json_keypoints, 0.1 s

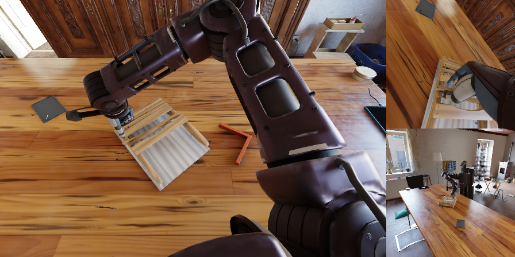R 485 44 127, -24 8 -97, 97 -6 -25, 9, tips 13 24 104, 13 55 105, 5 36 61, -8 34 55, -18 33 49. Base. Head -24 53. Camera 119 -31 547, 55 -24 -80, -41 -91 0
{"arm": {"points": [513.7, 34.6, 243.1, 470.7, 44.5, 130.6, 498.4, 42.9, 123.5], "thumb": [13.1, 24.4, 104.3], "index": [13.2, 54.6, 105.2], "middle": [5.3, 36.4, 61.3], "ring": [-8.1, 33.7, 54.6], "little": [-17.9, 33.2, 48.9]}, "base": [0.0, 0.0, 0.000], "head": [-0.419, 0.926]}

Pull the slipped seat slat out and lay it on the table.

{"arm": {"points": [515.4, 47.7, 242.4, 468.6, 47.5, 130.8, 499.4, 50.6, 122.5], "thumb": [13.2, 22.0, 104.8], "index": [12.9, 56.7, 105.5], "middle": [5.2, 36.4, 62.0], "ring": [-8.1, 33.7, 55.5], "little": [-17.8, 33.1, 49.9]}, "base": [0.0, 0.1, 0.000]}
